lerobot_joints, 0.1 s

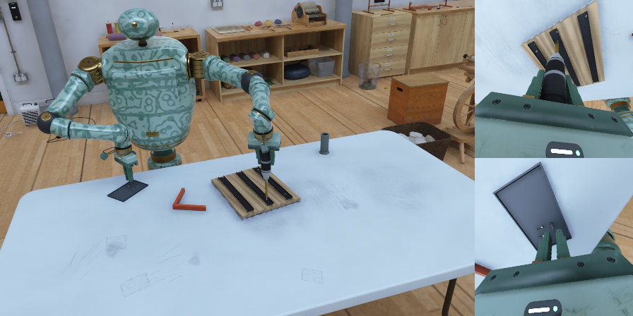R joints 69 29 -100 117 -153 98 108, 327 -87 42, 0 0 -100, -70 -71 0, 11. L joints 91 49 -89 51 -137 124 -56, 523 494 197, -26 7 -96, -25 -97 0, 37. Torso joints 329. Base. Camera 1844 425 893, -89 -2 -46, 0 100 -5
{"right_j1.pos": 69.4, "right_j2.pos": 29.3, "right_j3.pos": -100.2, "right_j4.pos": 117.3, "right_j5.pos": -152.8, "right_j6.pos": 97.5, "right_j7.pos": 107.5, "right_grip.pos": 10, "left_j1.pos": 91.3, "left_j2.pos": 49.4, "left_j3.pos": -89.5, "left_j4.pos": 51.1, "left_j5.pos": -137.1, "left_j6.pos": 124.1, "left_j7.pos": -56.4, "left_grip.pos": 34, "t1.pos": 329.4, "forward.pos": 0.0, "left.pos": 0.0, "turn_left.pos": 0.0}

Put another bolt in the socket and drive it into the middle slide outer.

{"right_j1.pos": 69.4, "right_j2.pos": 29.3, "right_j3.pos": -100.2, "right_j4.pos": 117.4, "right_j5.pos": -152.8, "right_j6.pos": 97.5, "right_j7.pos": 107.6, "right_grip.pos": 10, "left_j1.pos": 91.3, "left_j2.pos": 49.4, "left_j3.pos": -89.4, "left_j4.pos": 51.3, "left_j5.pos": -137.1, "left_j6.pos": 124.1, "left_j7.pos": -56.1, "left_grip.pos": 25, "t1.pos": 329.5, "forward.pos": 0.0, "left.pos": -0.2, "turn_left.pos": 0.0}
